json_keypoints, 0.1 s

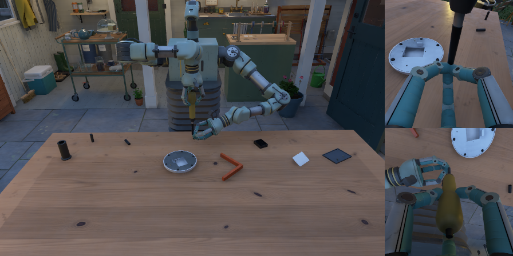R 420 -5 1023, -2 0 -100, -29 -96 1, 23, tips 0 -19 145, 18 10 145, -17 9 145. L 420 5 838, 30 -90 -32, -71 -43 55, 0, tips 0 5 143, 5 1 143, -4 -4 143. Base. Camera 1535 1 1545, -86 -1 -51, 0 100 -1
{"right": {"points": [421.8, -4.9, 1142.6, 425.9, 15.3, 1022.5, 413.2, -26.1, 1022.9], "thumb": [0.0, -19.1, 145.0], "index": [17.9, 10.5, 144.7], "middle": [-16.8, 9.1, 145.1]}, "left": {"points": [384.9, 113.2, 876.1, 413.3, 0.8, 843.4, 427.6, 9.5, 832.3], "thumb": [0.0, 5.1, 142.8], "index": [5.4, 0.6, 142.8], "middle": [-3.8, -4.3, 143.2]}, "base": [0.0, 0.0, 0.000]}

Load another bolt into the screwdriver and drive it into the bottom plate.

{"right": {"points": [421.9, -4.8, 1146.5, 423.5, 8.3, 1026.3, 416.1, -19.1, 1026.6], "thumb": [2.0, 9.8, 127.0], "index": [-15.7, -12.7, 116.7], "middle": [10.5, -6.9, 126.9]}, "left": {"points": [384.8, 113.2, 876.2, 401.8, -6.0, 852.4, 439.0, 16.4, 823.5], "thumb": [0.0, -16.3, 127.1], "index": [-24.0, 14.0, 115.8], "middle": [24.6, 14.0, 115.5]}, "base": [0.0, -0.3, 0.000]}
